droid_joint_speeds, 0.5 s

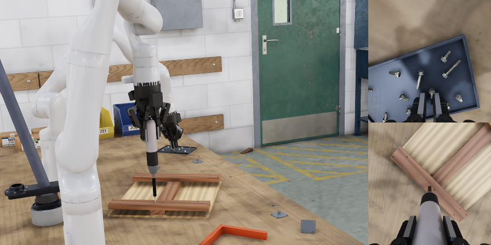R joints -1 13 -53 109 11 63 49, 299 -101 250, 0 0 -100, 97 26 0, 32. L joints -46 54 -37 91 48 41 141, 577 568 30, 16 7 -99, -45 89 0, 8. Camera -75 -1509 584, 31 93 -21, 94 -33 -5

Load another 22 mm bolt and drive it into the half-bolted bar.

[0.00, 0.00, 0.00, 0.00, 0.00, -0.01, 0.00, 0.74, 0.01, 0.00, 0.00, 0.00, 0.00, 0.00, -0.01, 1.00]
